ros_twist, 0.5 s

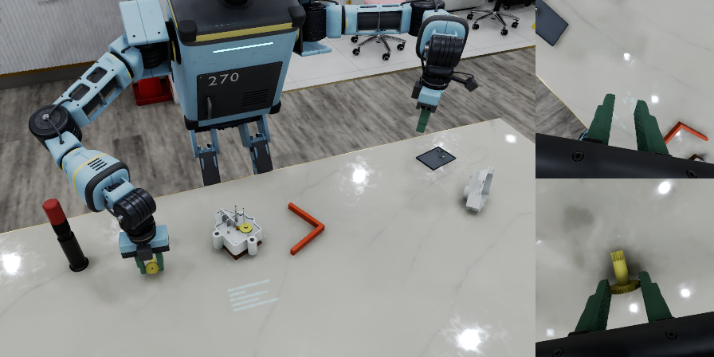R 506 -368 26, 3 0 -100, 12 99 0, 35. L 474 399 267, 0 0 -100, 68 -73 0, 25. Camera 1219 -309 910, -70 25 -67, 34 94 0

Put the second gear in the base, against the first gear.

right_twist: {linear: {x: 0.007, y: 0.065, z: 0.091}, angular: {x: 0.25, y: -0.04, z: -0.19}}
right_gripper: {position: 0.024}
left_twist: {linear: {x: 0.015, y: -0.165, z: 0.010}, angular: {x: -0.31, y: -0.19, z: 0.20}}
left_gripper: {position: 0.025}
